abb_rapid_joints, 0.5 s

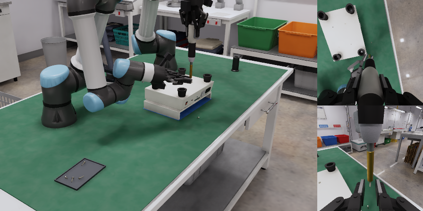R joints -2 25 145 237 41 -18, 507 -118 195, 62 74 -26, 76 -65 0, 20. L joints 38 29 47 76 91 113, 522 -102 394, 1 1 -100, 97 -26 0, 34. Camera 1165 -1284 704, -51 75 -43, 83 56 1
T_ROB_R: MoveAbsJ [-2.2,24.8,144.7,236.8,40.6,-18.2], vmax, fine, tool0;
T_ROB_R: g_MoveTo 20.0;
T_ROB_L: MoveAbsJ [37.8,28.8,46.6,75.6,91.0,112.9], vmax, fine, tool0;
T_ROB_L: g_MoveTo 34.4;

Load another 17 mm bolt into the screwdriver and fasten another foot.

T_ROB_R: MoveAbsJ [-5.3,22.5,147.5,235.1,37.8,-20.0], vmax, fine, tool0;
T_ROB_L: MoveAbsJ [37.8,28.9,46.3,75.4,91.0,112.9], vmax, fine, tool0;
T_ROB_L: g_MoveTo 24.6;
